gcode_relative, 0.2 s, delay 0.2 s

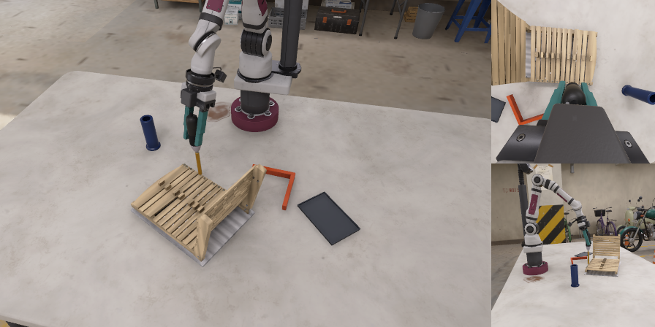R 358 -93 185, 26 -14 -96, -46 -89 1, 31. Camera 993 191 765, -69 -16 -70, -22 98 -1

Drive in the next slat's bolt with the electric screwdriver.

G91 G1 X1.3 Y-0.6 Z0.6 A0.0 B0.0 C0.0 S0.0
